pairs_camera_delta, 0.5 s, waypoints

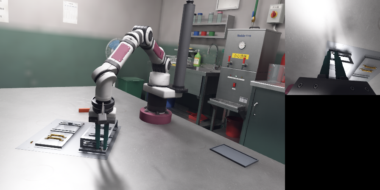R -138 168 738, -11 90 42, -99 -8 -9, 12. Camera 376, 10 -97 -22

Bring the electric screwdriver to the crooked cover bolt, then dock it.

position x=-5 y=-54 z=+26 rotation rx=+0.0 ry=+0.0 rz=-0.3
